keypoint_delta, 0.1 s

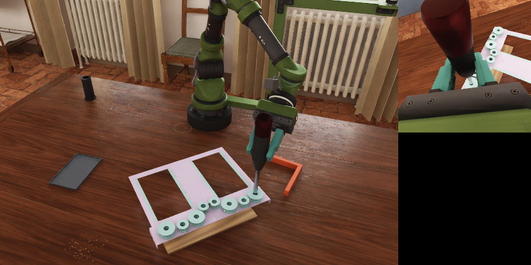R 135 499 617, -43 51 -74, -87 -1 50, 38. Camera 1478, -1 58 81, 100 1 0

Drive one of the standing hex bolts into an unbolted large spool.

R501502501491500504508500494
